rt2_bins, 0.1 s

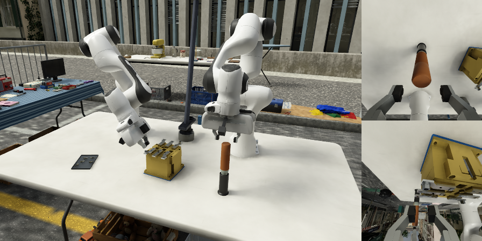R 478 -25 172, -4 55 -83, -99 -12 -4, 20. L 474 344 259, 0 0 -100, 0 -100 0, 60. Camera 1435 523 689, -87 -34 -35, -36 93 0

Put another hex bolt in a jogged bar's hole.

0 138 113 125 123 124 142 194 128 128 128 128 128 128 63
